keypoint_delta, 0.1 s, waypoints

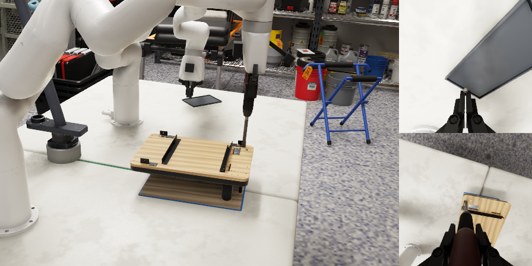R 156 334 1080, 0 100 1, 1 1 -100, 34. L -13 560 1694, -6 96 -26, 97 0 -25, 2. Camera 610, 2 40 91, 100 -5 0

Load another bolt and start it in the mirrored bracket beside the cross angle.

R499505499503500467502500535 L500501500496500502505500500
